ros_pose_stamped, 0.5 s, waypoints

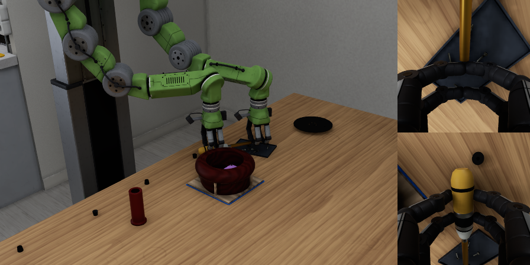R 410 132 40, 0 0 -100, -86 51 0, 22, tips 19 -20 145, 18 18 145, -18 19 145, -18 -19 145. L 497 282 25, 0 0 -100, -87 50 0, 0, tips 19 7 130, 18 -4 128, -18 -6 129, -18 6 129. Base. Camera 1526 -1045 883, -64 64 -43, 72 69 -4
right_pose: {position: {x: 0.4096, y: 0.1318, z: 0.0396}, orientation: {x: -0.497, y: 0.868, z: 0.000, w: 0.002}}
right_gripper: {position: 0.0221}
right_thumb: {thumb_x: 0.0190, thumb_y: -0.0197, thumb_z: 0.1453}
right_index: {index_x: 0.0184, index_y: 0.0184, index_z: 0.1452}
right_middle: {middle_x: -0.0184, middle_y: 0.0187, middle_z: 0.1451}
right_ring: {ring_x: -0.0184, ring_y: -0.0193, ring_z: 0.1453}
left_pose: {position: {x: 0.4968, y: 0.2822, z: 0.0253}, orientation: {x: 0.500, y: -0.866, z: 0.002, w: 0.001}}
left_gripper: {position: 0.0000}
left_thumb: {thumb_x: 0.0188, thumb_y: 0.0068, thumb_z: 0.1299}
left_index: {index_x: 0.0184, index_y: -0.0044, index_z: 0.1277}
left_middle: {middle_x: -0.0184, middle_y: -0.0060, middle_z: 0.1286}
left_ring: {ring_x: -0.0184, ring_y: 0.0059, ring_z: 0.1287}
base: {forward: 0.0000, left: 0.0000, turn_left: 0.000}

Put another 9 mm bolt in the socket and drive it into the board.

right_pose: {position: {x: 0.4096, y: 0.1317, z: 0.0402}, orientation: {x: -0.497, y: 0.868, z: 0.000, w: 0.003}}
right_gripper: {position: 0.0070}
right_thumb: {thumb_x: 0.0192, thumb_y: 0.0071, thumb_z: 0.1323}
right_index: {index_x: 0.0174, index_y: -0.0206, index_z: 0.1222}
right_middle: {middle_x: -0.0194, middle_y: -0.0212, middle_z: 0.1201}
right_ring: {ring_x: -0.0194, ring_y: 0.0227, ring_z: 0.1193}
left_pose: {position: {x: 0.4964, y: 0.2813, z: 0.0255}, orientation: {x: 0.500, y: -0.866, z: 0.002, w: 0.001}}
left_thumb: {thumb_x: 0.0188, thumb_y: -0.0012, thumb_z: 0.1249}
left_index: {index_x: 0.0184, index_y: 0.0046, index_z: 0.1227}
left_middle: {middle_x: -0.0184, middle_y: 0.0060, middle_z: 0.1220}
left_ring: {ring_x: -0.0184, ring_y: -0.0062, ring_z: 0.1221}
base: {forward: -0.0001, left: -0.0001, turn_left: 0.000}
